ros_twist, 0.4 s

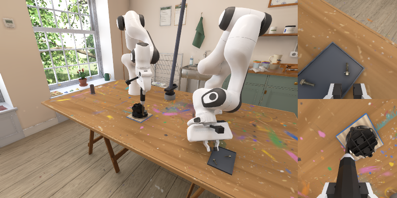R 446 22 960, 1 0 -100, -62 -78 0, 30. L 555 482 811, 55 45 -71, 64 -77 0, 16. Camera 1137 532 1252, -77 -52 -37, -56 83 0

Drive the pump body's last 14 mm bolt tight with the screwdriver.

right_twist: {linear: {x: -0.002, y: -0.001, z: -0.004}, angular: {x: 0.00, y: 0.00, z: 0.00}}
right_gripper: {position: 0.000}
left_twist: {linear: {x: 0.000, y: 0.000, z: 0.000}, angular: {x: 0.00, y: 0.00, z: 0.00}}
left_gripper: {position: 0.016}
